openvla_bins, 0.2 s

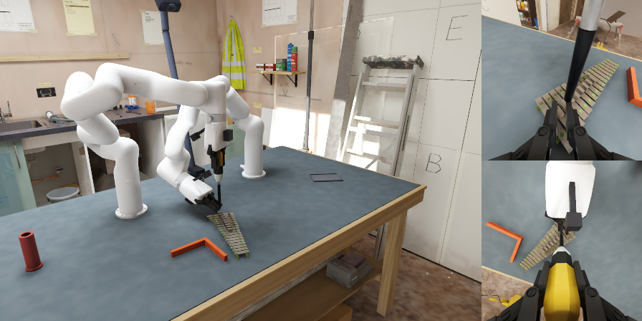R -83 1 1191, 1 95 31, 42 -29 86, 33. L -102 172 1266, 80 53 -28, -44 20 -87, 12. Camera 613, -2 -95 -31

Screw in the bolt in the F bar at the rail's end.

144 128 145 128 108 122 65 128 128 128 128 128 128 34
